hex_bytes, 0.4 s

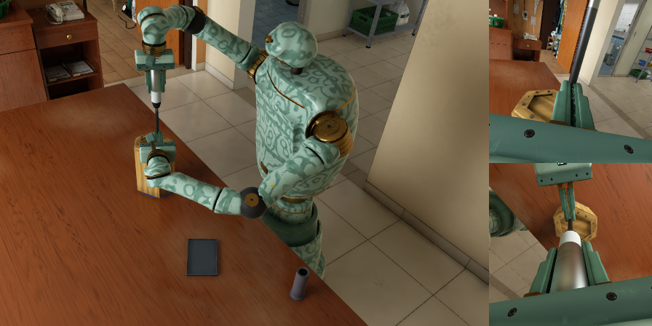R -215 688 1213, 0 100 0, -97 0 -26, 31. L -213 859 1203, -17 1 99, 99 -1 17, 3. Base. Camera 1133, 6 62 78, 100 -9 0

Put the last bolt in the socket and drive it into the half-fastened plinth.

800800800800800800FFF7FC7FB7DE800800800E03800800800
